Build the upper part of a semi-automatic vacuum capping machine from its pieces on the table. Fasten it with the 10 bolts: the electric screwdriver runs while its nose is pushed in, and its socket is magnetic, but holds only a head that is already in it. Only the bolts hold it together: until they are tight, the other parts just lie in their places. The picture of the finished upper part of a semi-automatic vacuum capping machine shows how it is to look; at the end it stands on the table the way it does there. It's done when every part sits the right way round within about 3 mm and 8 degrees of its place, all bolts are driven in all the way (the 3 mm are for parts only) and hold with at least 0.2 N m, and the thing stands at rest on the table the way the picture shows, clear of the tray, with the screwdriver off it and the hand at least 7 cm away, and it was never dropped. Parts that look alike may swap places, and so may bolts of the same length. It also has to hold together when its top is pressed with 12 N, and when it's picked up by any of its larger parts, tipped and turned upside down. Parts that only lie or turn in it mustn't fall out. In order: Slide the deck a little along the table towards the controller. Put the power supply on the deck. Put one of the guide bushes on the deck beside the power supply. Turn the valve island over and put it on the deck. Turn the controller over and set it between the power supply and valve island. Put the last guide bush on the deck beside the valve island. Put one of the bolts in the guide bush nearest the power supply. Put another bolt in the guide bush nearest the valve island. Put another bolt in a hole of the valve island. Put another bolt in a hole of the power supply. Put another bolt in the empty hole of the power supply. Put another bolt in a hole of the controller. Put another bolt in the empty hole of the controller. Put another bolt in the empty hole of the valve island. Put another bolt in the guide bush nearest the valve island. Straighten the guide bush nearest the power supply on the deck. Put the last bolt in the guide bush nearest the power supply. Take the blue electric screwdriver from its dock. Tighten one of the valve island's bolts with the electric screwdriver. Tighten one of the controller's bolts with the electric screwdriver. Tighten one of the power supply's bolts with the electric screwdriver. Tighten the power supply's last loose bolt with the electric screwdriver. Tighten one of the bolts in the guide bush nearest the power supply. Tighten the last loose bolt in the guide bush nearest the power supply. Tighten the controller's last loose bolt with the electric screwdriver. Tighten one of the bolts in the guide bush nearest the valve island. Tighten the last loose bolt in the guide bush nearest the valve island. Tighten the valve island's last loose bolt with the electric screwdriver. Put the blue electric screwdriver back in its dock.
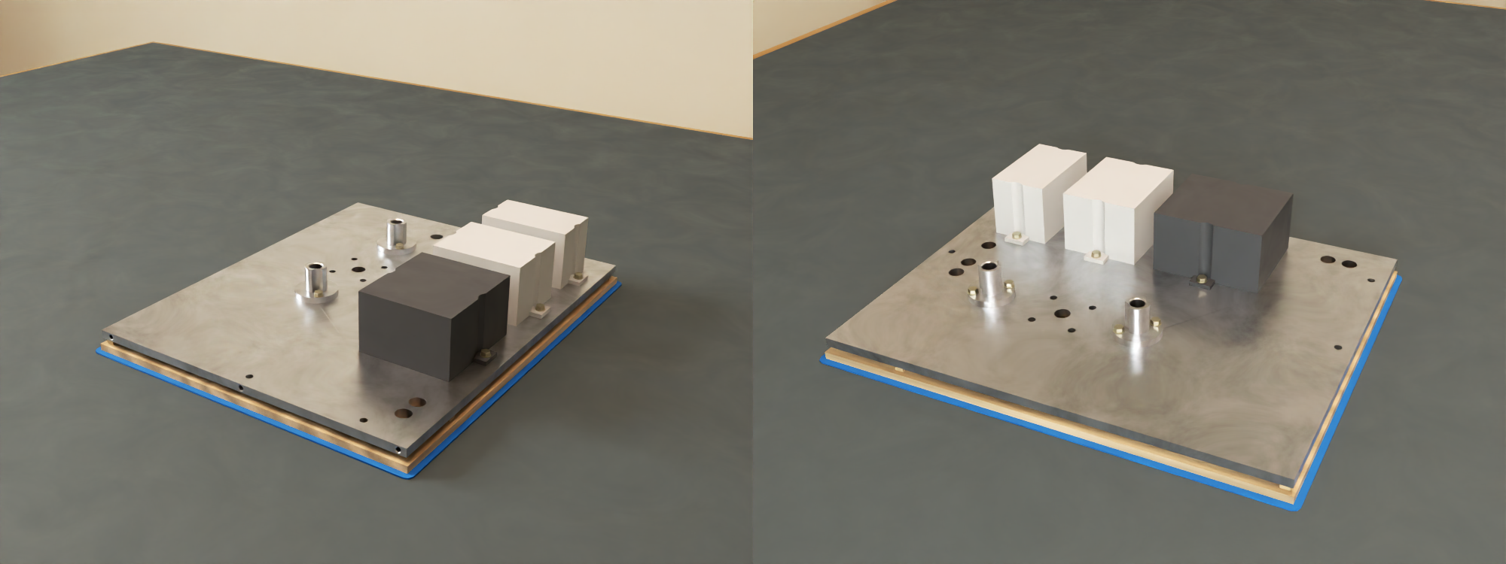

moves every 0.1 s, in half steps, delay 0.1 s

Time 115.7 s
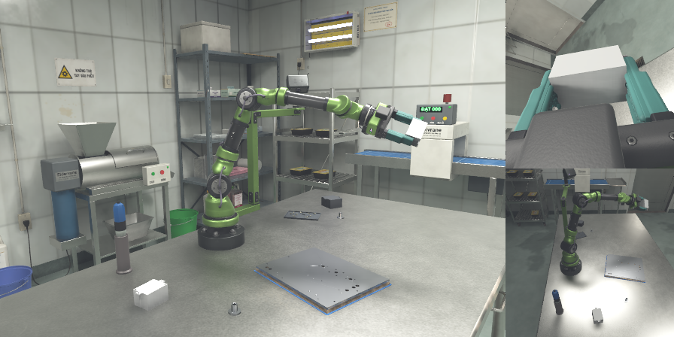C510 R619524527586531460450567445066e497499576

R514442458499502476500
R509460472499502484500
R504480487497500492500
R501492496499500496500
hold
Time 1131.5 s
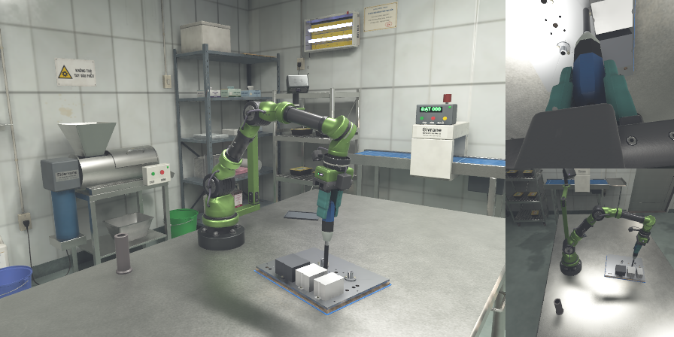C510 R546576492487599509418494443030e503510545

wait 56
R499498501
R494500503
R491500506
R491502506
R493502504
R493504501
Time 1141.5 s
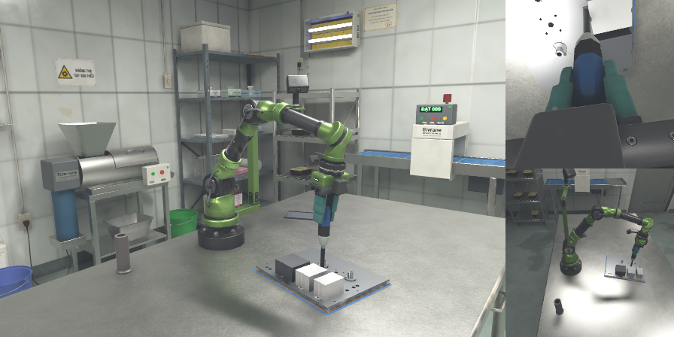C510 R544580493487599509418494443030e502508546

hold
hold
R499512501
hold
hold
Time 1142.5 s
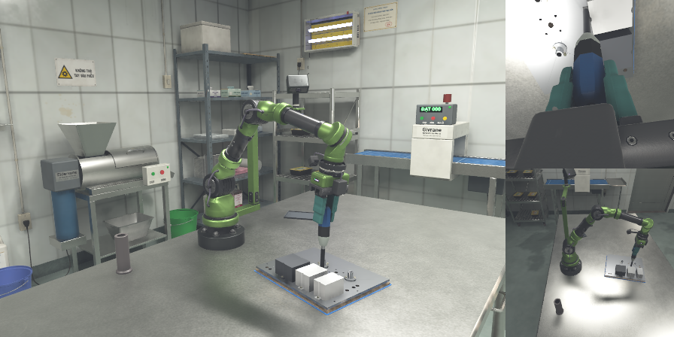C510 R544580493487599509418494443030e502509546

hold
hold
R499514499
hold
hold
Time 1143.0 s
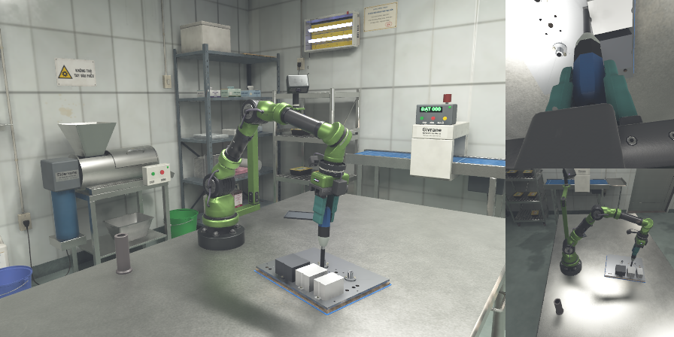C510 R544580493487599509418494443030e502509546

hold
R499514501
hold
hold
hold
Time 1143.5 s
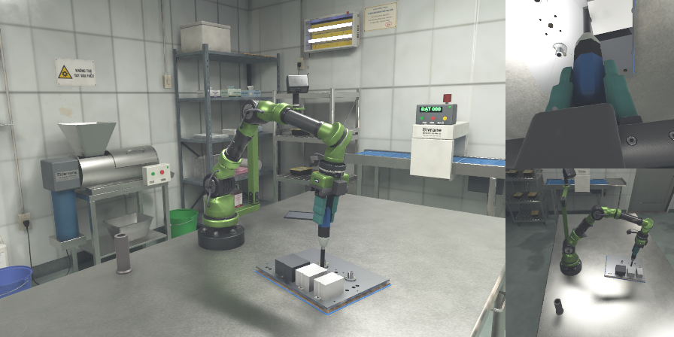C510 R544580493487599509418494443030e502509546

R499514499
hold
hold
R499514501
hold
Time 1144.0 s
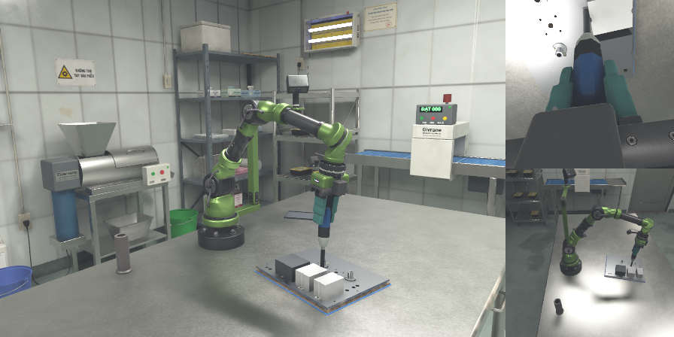C510 R544581493487599509418495443030e502509545

hold
hold
hold
hold
hold
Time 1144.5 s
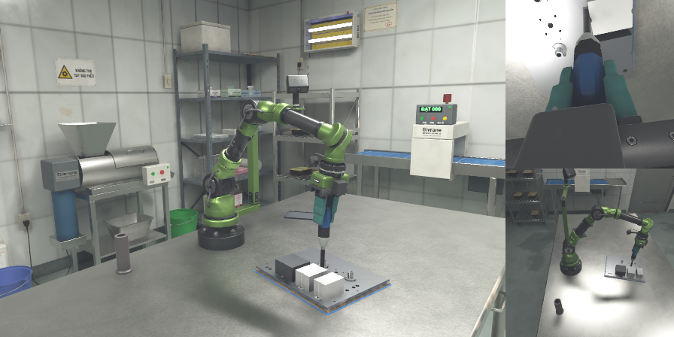C510 R544581493487599509418494443030e502509546

hold
hold
hold
hold
hold
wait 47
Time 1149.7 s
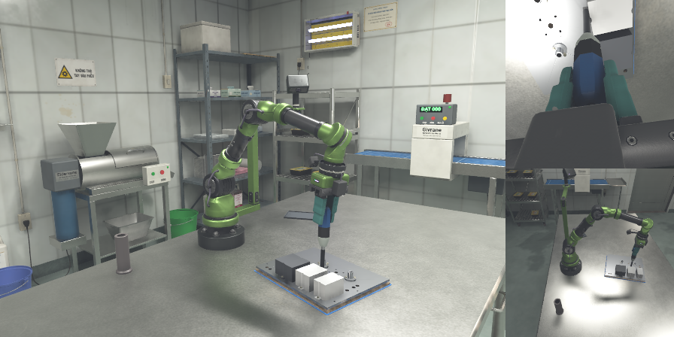C510 R544581493487599509418494443030e502509546

hold
hold
hold
hold
hold
hold
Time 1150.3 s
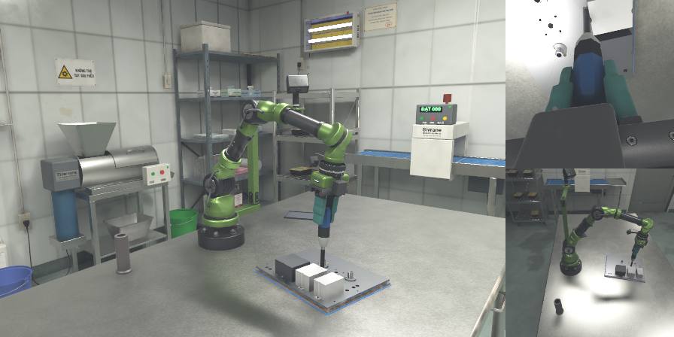C510 R544581493487599509418494443030e502509546

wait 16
R499510501
R499504501
R501498504
R508490511
R517484523
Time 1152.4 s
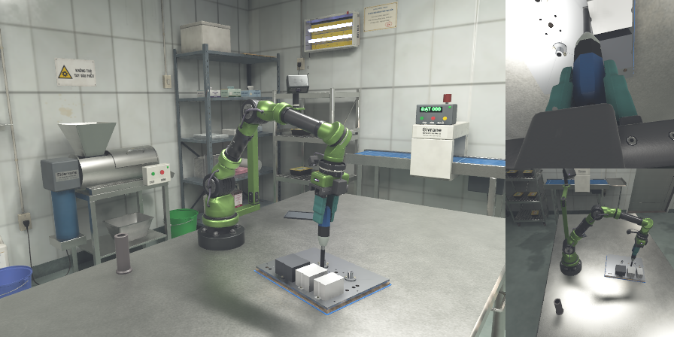C510 R544580493487599508418494443030e502508546

R527476544504500499500
R531476559507500496500
R527482567506500497500
R521488564504500499500
R513496547503500500500
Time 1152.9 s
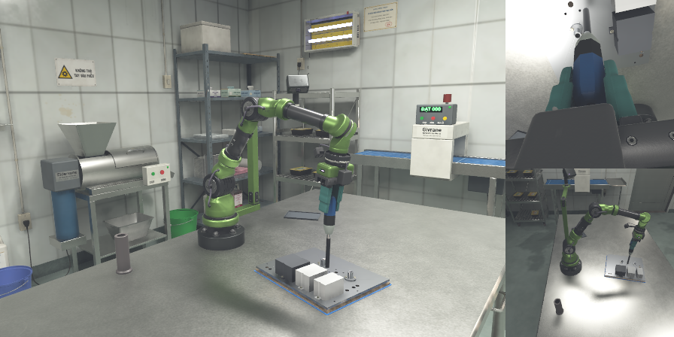C510 R550576503488599510418496443030e502506551

R507502530503500500500
hold
R500502503
R500500500
hold
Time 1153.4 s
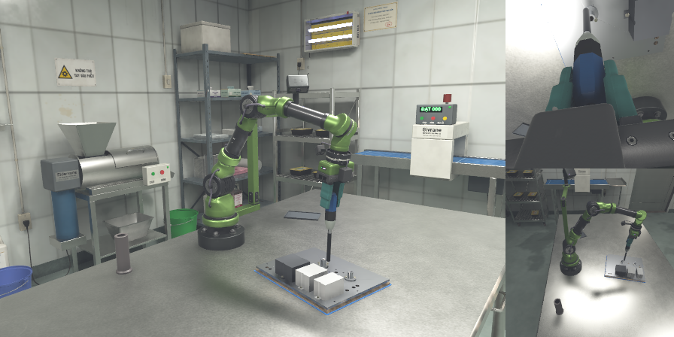C510 R552576512488599513418498443030e501505554

hold
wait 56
R500500503
R500502506
R499504507
R497504506
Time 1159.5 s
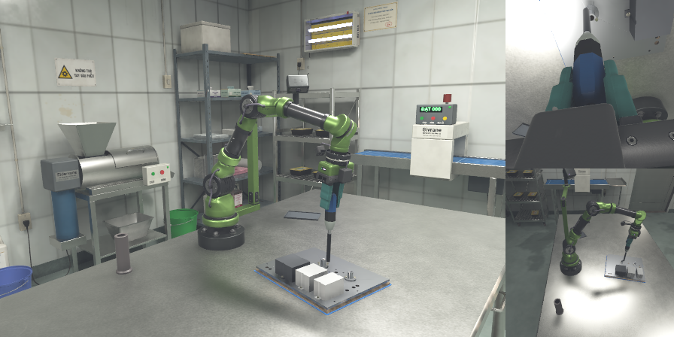C510 R552576512488599513418498443030e501504554

R499504504
R499502501
hold
hold
hold
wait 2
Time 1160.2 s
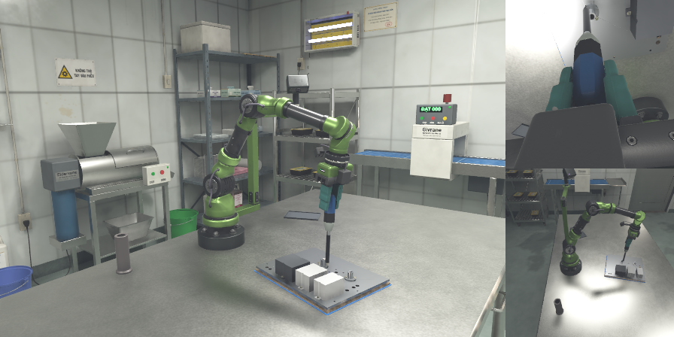C510 R552577513488598513418498443030e500504554

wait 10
R500504500
R500514500
R500522500
R500524500
hold
R497514500
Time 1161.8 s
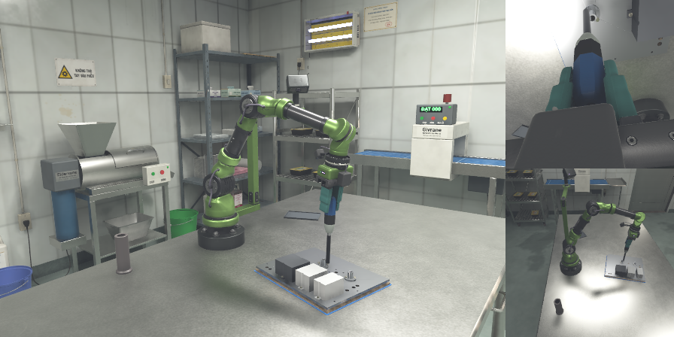C510 R552579513489598513418498443030e501504554

hold
hold
R500512500
hold
hold
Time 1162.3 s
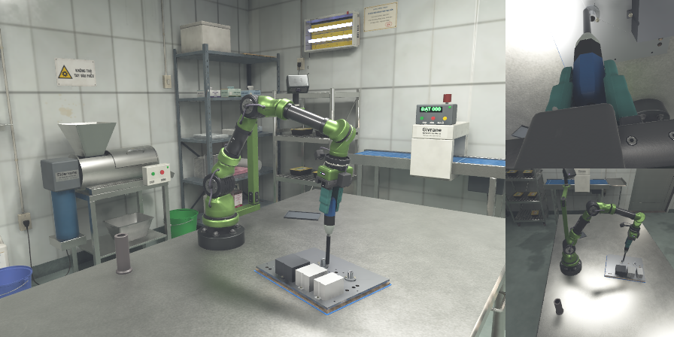C510 R552579513488598513418498443030e501504554

R499514501
hold
hold
hold
hold
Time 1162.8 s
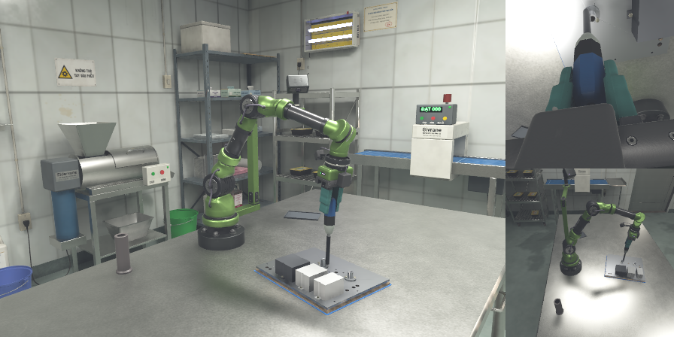C510 R552579513488598513418497443030e501504554

hold
hold
hold
hold
R499514499
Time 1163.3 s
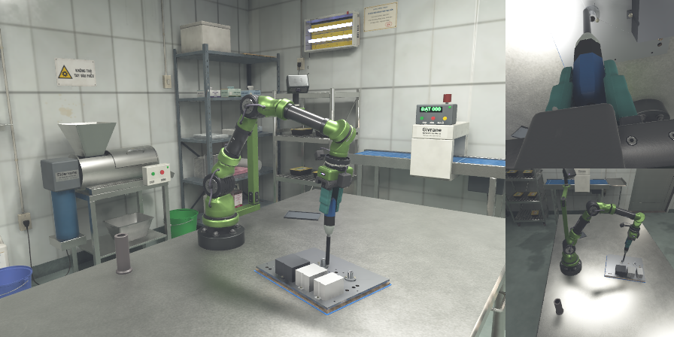C510 R552580513488598513418497443030e501504554

hold
hold
hold
hold
hold
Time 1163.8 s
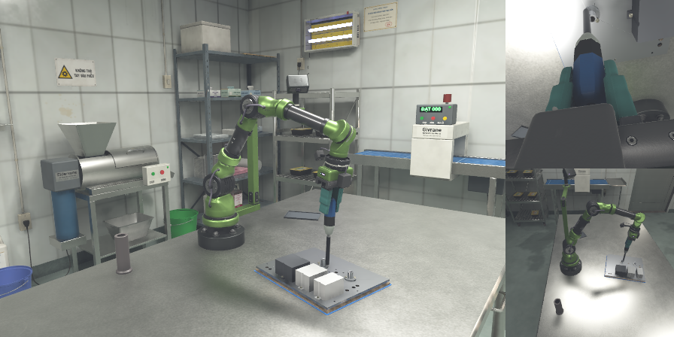C510 R552580513488598513418498443030e501505554

hold
R499514501
hold
hold
R500514500
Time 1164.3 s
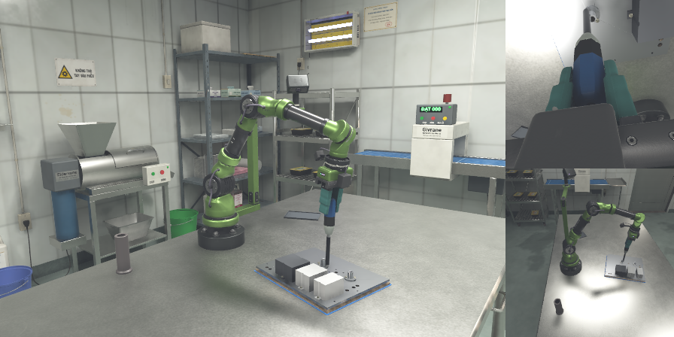C510 R552580513488598513418498443030e501504554

hold
hold
hold
hold
hold
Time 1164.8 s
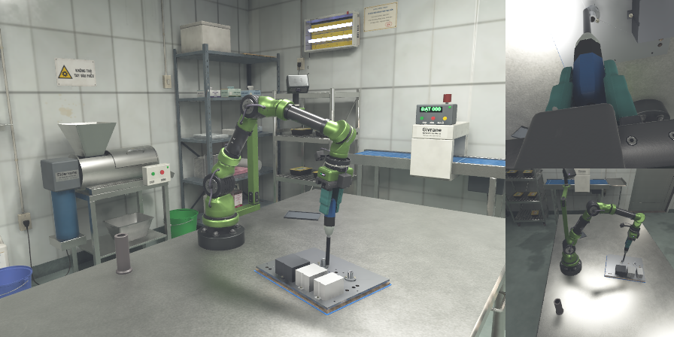C510 R552580513488598513418497443030e501505554

hold
R499514501
hold
hold
hold
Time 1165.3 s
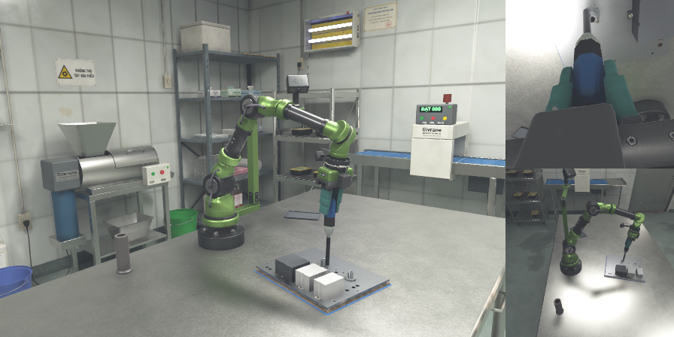C510 R552580513488598513418498443030e501505554

hold
hold
R500514500
hold
hold
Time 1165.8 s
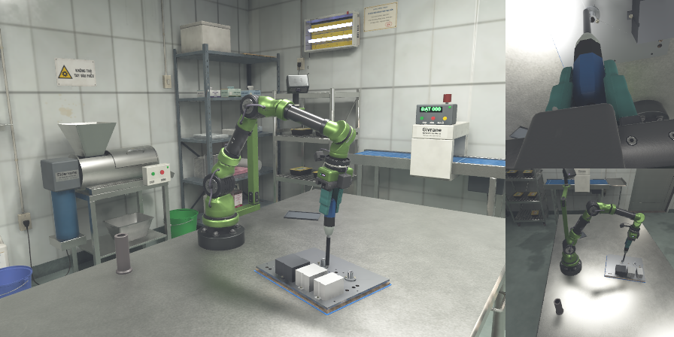C510 R552580513488598513418497443030e501505554

hold
hold
hold
hold
hold
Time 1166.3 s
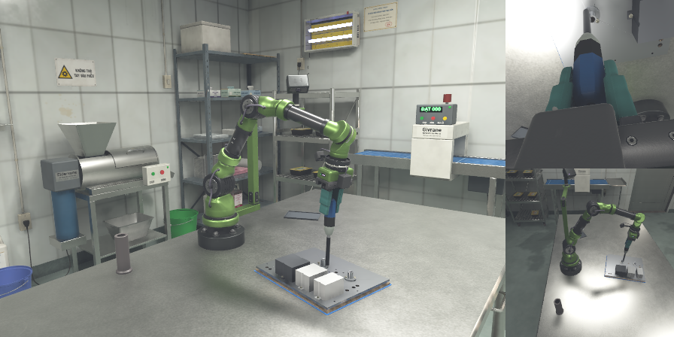C510 R552580513488598513418497443030e501505554

Re494500491
hold
hold
hold
hold
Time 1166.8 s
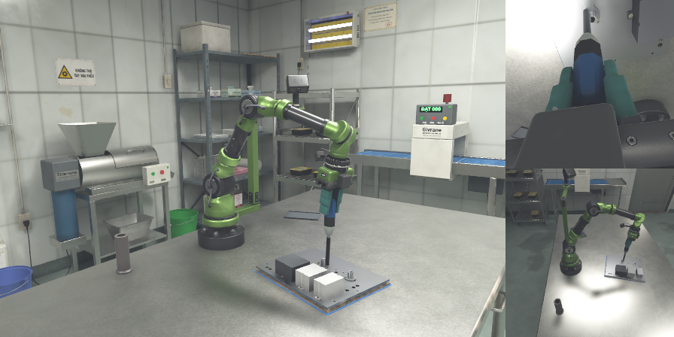C510 R552580513488598513418498443030e500505553

hold
hold
hold
hold
hold
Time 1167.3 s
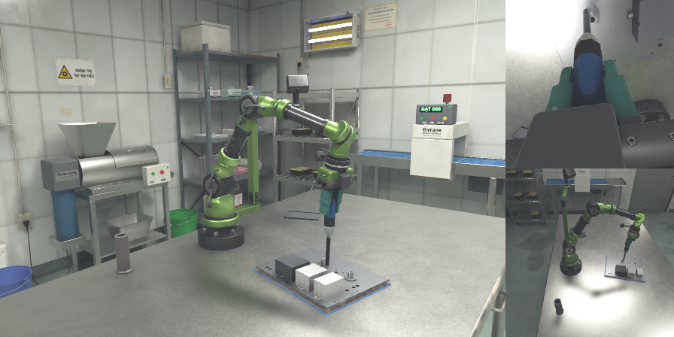C510 R552580513488598513418497443030e500505553

hold
hold
hold
hold
hold
hold
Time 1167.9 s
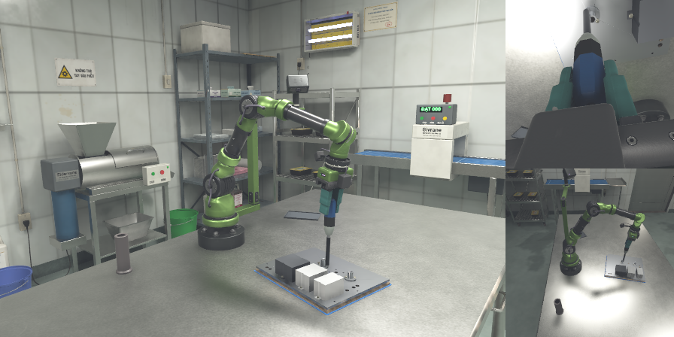C510 R552580513488598513418497443030e500505553

hold
hold
hold
hold
hold
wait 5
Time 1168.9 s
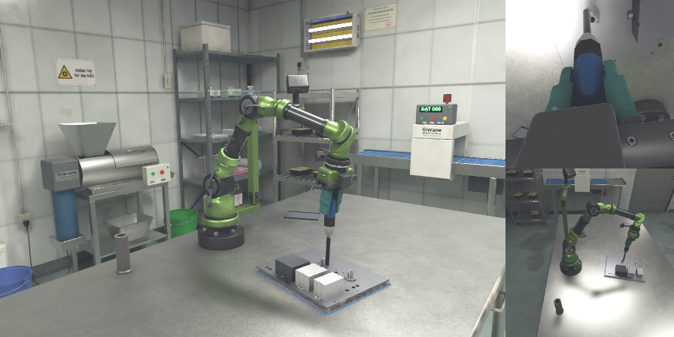C510 R552580513488598513418497443030e500505553

hold
hold
hold
hold
hold
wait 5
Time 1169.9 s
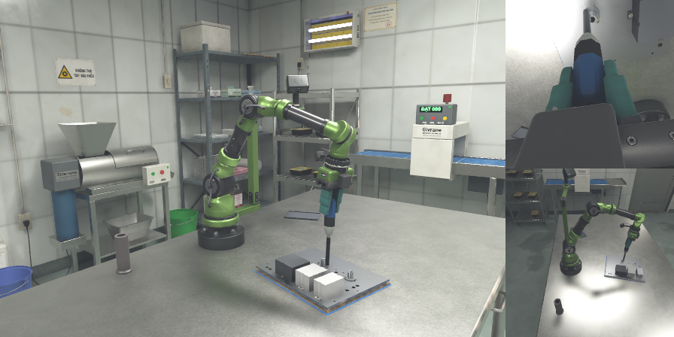C510 R552580513488598513418497443030e500505553

hold
hold
hold
hold
hold
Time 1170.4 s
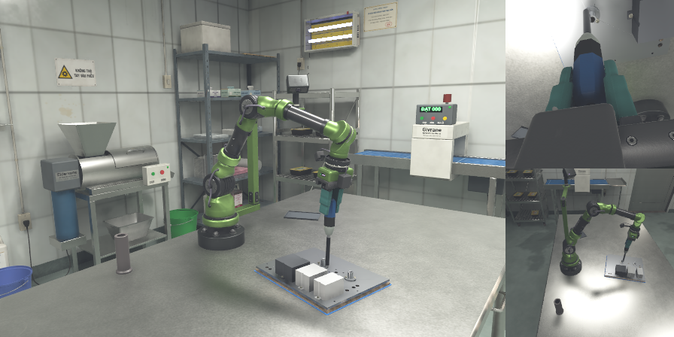C510 R552580513488598513418497443030e500505553

hold
hold
hold
hold
hold
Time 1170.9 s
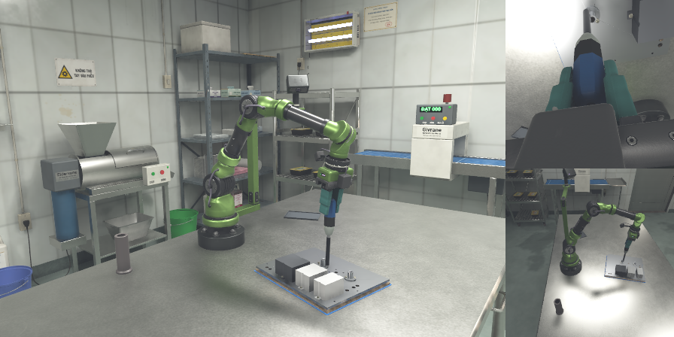C510 R552580513488598513418497443030e500505553

hold
hold
hold
hold
hold
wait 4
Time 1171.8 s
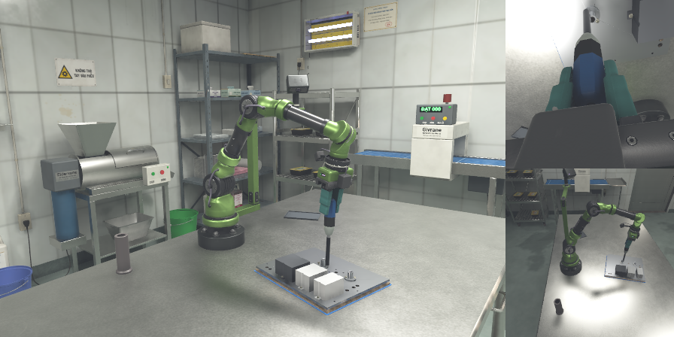C510 R552580513488598513418497443030e500505553

hold
hold
hold
hold
hold
hold
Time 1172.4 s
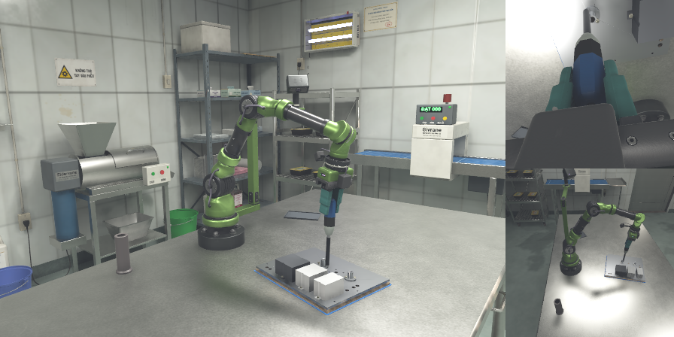C510 R552580513488598513418497443030e500505553

hold
hold
hold
hold
hold
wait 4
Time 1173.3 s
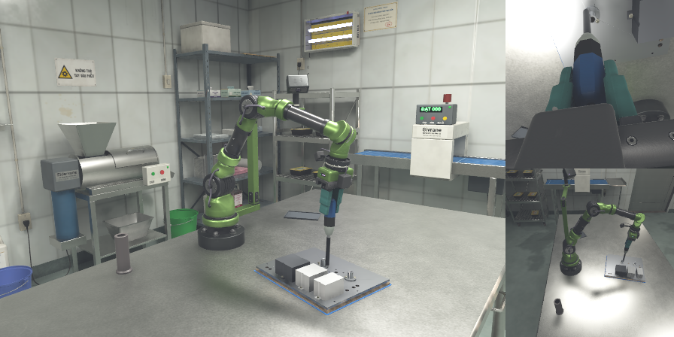C510 R552580513488598513418497443030e500505553

hold
hold
hold
hold
hold
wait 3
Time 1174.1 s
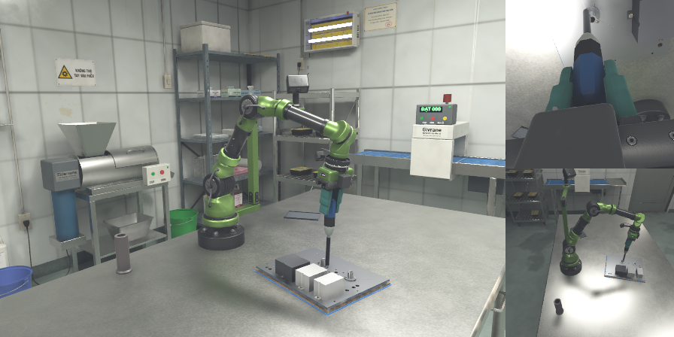C510 R552580513488598513418497443030e500505553

hold
hold
hold
hold
hold
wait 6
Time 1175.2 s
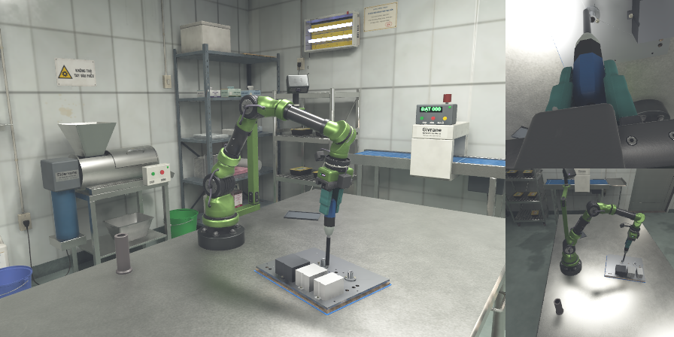C510 R552580513488598513418497443030e500505553

hold
hold
hold
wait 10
R499512501
R499510501
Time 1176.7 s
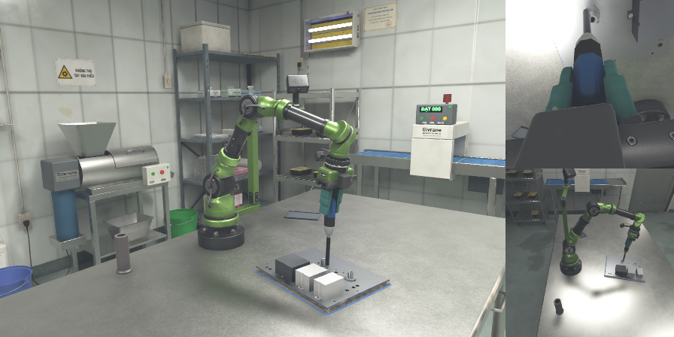C510 R552580513488598513418497443030e500505553

R500504500
R503498500
R506490500
R507480499
R506466497500500497500
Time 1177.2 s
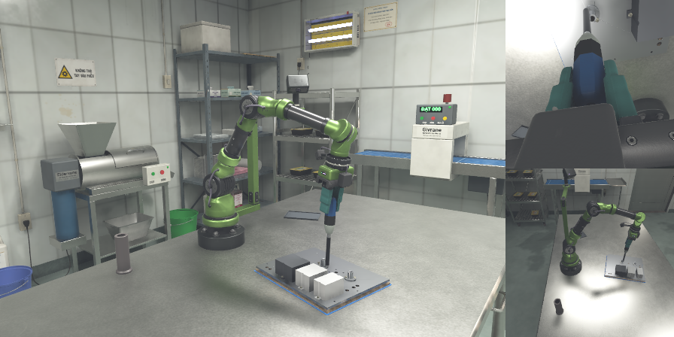C510 R552579513487598513418497443030e501505553

R494462497500500494500
R475466500500500494500
R459478504500500494500
R453498504499500496500
R460514503499500496500
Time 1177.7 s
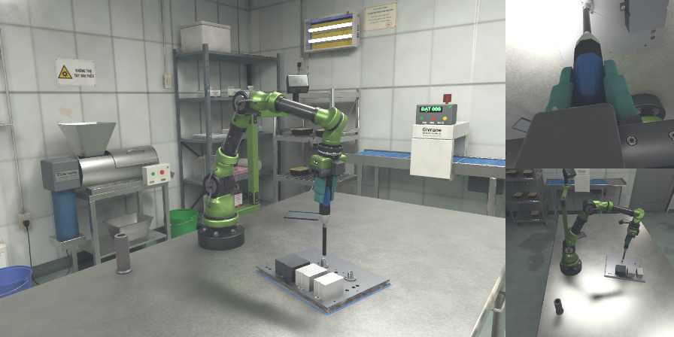C510 R547572513492599512418501443030e495501556

R476520501
R487518499
R496510499
hold
hold
